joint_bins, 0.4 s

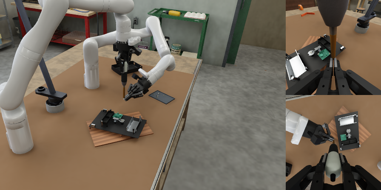R joints 47 31 -10 65 6 83 -65, 389 96 306, 3 2 -100, -15 -99 -2, 30. L joints -31 73 -62 91 7 67 108, 407 117 117, -55 -65 -53, -77 64 0, 2. Camera 830 -972 829, -25 82 -51, 94 33 6

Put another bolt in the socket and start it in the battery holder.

128 128 128 128 128 128 128 62 128 128 128 128 128 127 128 50
